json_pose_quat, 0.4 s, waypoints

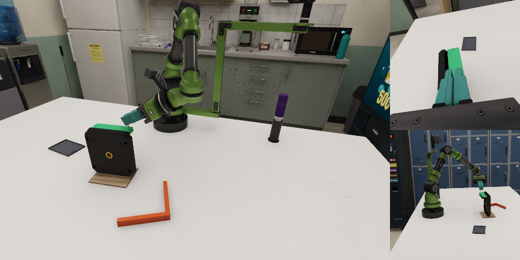R 374 15 198, 8 -88 -48, -100 -8 -1, 5. Camera 877 353 468, -86 -22 -47, -26 96 3
{"arm": {"position": [0.374, 0.015, 0.198], "rotation": [0.345, 0.632, -0.582, 0.378], "gripper": 0.005}}

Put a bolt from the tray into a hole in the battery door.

{"arm": {"position": [0.373, 0.012, 0.193]}}
